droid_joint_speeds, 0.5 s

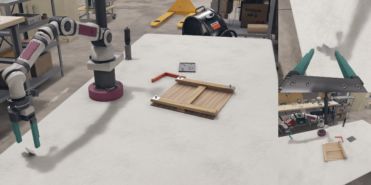R joints 97 62 56 -20 73 -20, -61 -537 813, 1 0 -100, 99 -13 1, 73. Camera 624 -1317 1419, -30 86 -41, 95 31 -4

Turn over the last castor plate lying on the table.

[0.02, 0.15, -0.28, -0.05, 0.29, 0.46, 0.41]
